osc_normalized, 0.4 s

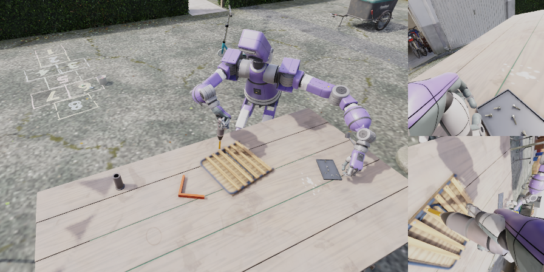R 652 -28 200, 74 24 -63, -56 75 -36, 0, tips 70 93 79, 21 39 85, 5 39 74, -12 43 47. L 504 614 31, 8 -30 -95, -97 -23 -1, 4, tips 18 -33 106, 18 -61 108, 7 -44 74, -10 -40 66. Base. Camera 1641 343 1063, -69 -33 -64, -42 91 -1

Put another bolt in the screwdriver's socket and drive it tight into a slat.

[0.004, 0.001, -0.018, 0.000, 0.000, 0.000, 1.00, 0.000, 0.000, 0.000, 0.000, 0.000, 0.000, 0.000, 0.000, 0.000, 0.000, 0.000, 0.000, 0.000, 0.000, 0.000, 0.000, 0.000, 0.000, 0.92, 0.000, 0.000, 0.000, 0.000, 0.000, 0.000, 0.000, 0.000, 0.000, 0.000, 0.000, 0.000, 0.000, 0.000, 0.000]
